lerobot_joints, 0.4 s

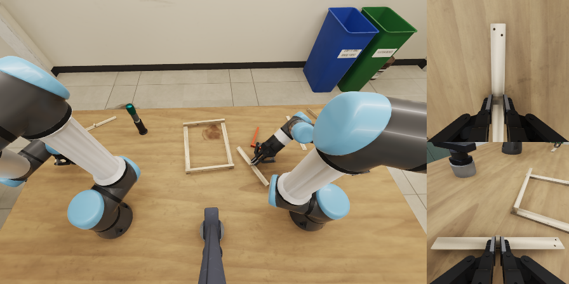R joints -18 -1 145 105 59 32, 299 -224 50, -36 65 -67, 87 49 0, 7. L joints -63 4 139 143 90 19, 346 681 33, 0 -1 -100, -99 15 0, 17. Camera -91 -2 850, 53 -2 -85, -3 -100 0
{"right_j1.pos": -17.6, "right_j2.pos": -1.4, "right_j3.pos": 145.2, "right_j4.pos": 105.0, "right_j5.pos": 59.0, "right_j6.pos": 32.0, "right_grip.pos": 8, "left_j1.pos": -62.8, "left_j2.pos": 4.1, "left_j3.pos": 139.2, "left_j4.pos": 143.2, "left_j5.pos": 90.1, "left_j6.pos": 18.6, "left_grip.pos": 20}

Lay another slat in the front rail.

{"right_j1.pos": -20.7, "right_j2.pos": 7.6, "right_j3.pos": 143.0, "right_j4.pos": 101.0, "right_j5.pos": 57.5, "right_j6.pos": 24.7, "right_grip.pos": 0, "left_j1.pos": -62.9, "left_j2.pos": 4.1, "left_j3.pos": 139.2, "left_j4.pos": 143.2, "left_j5.pos": 90.1, "left_j6.pos": 18.6, "left_grip.pos": 0}
